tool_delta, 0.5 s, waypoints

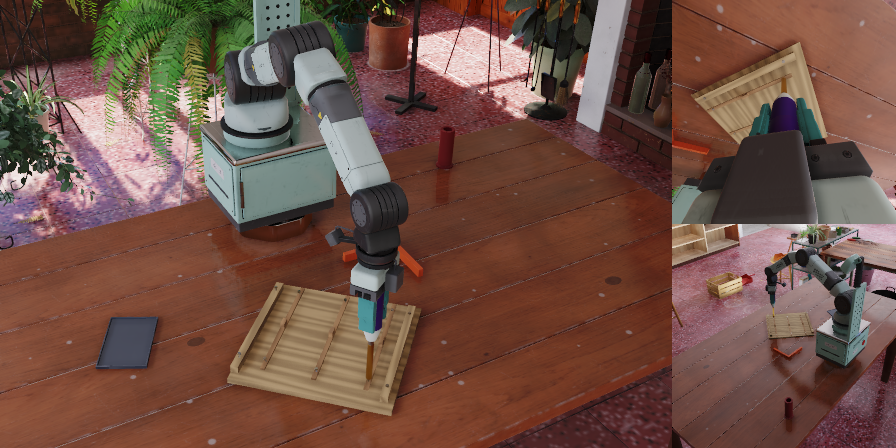R 78 905 1122, -1 100 -1, -46 -1 -89, 35. Camera 1068, 1 54 84, 100 -2 0

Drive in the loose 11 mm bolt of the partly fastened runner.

R500499506500500500490
